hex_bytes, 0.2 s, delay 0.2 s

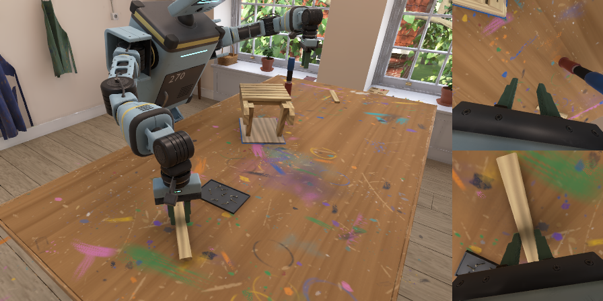R -110 532 561, 1 100 0, -97 1 -23, 27. L 383 330 1400, 0 100 0, -1 0 100, 38. Base. Camera 563, 1 50 86, 100 -2 0

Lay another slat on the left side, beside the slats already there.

6806997098077DD6E7FF3800800800800800800A79800800800
